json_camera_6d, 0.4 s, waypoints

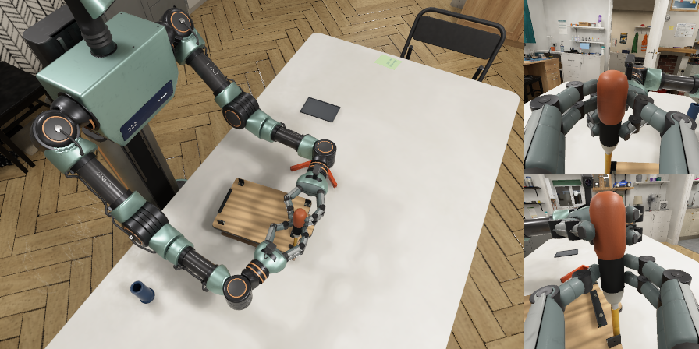R 96 149 956, 66 -61 43, 75 53 -40, 22, tips 0 -20 144, 12 20 146, -12 20 147. L 101 114 922, -38 75 -55, -93 -30 23, 27, tips 0 23 145, 12 -21 146, -12 -21 146. Base. Camera 1088, -5 -56 -83
{"right": {"position": [0.096, 0.149, 0.956], "rotation": [-0.015, -0.587, -0.810, 0.750, 0.529, -0.397], "gripper": 0.022, "thumb": [0.000, -0.020, 0.144], "index": [0.012, 0.020, 0.146], "middle": [-0.012, 0.020, 0.147]}, "left": {"position": [0.101, 0.114, 0.922], "rotation": [-0.011, -0.594, -0.804, -0.927, -0.296, 0.231], "gripper": 0.027, "thumb": [0.000, 0.023, 0.145], "index": [0.012, -0.021, 0.146], "middle": [-0.012, -0.021, 0.146]}, "base": [0.000, 0.000, 0.000]}

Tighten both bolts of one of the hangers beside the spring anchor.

{"right": {"position": [0.095, 0.153, 0.960], "rotation": [-0.013, -0.586, -0.810, 0.749, 0.531, -0.397], "gripper": 0.007, "thumb": [0.000, 0.011, 0.128], "index": [0.012, -0.009, 0.134], "middle": [-0.012, -0.008, 0.134]}, "left": {"position": [0.102, 0.118, 0.928], "rotation": [-0.011, -0.594, -0.804, -0.927, -0.296, 0.232], "gripper": 0.012, "thumb": [0.000, -0.009, 0.128], "index": [0.012, 0.005, 0.136], "middle": [-0.012, 0.005, 0.136]}, "base": [0.000, 0.000, 0.000]}
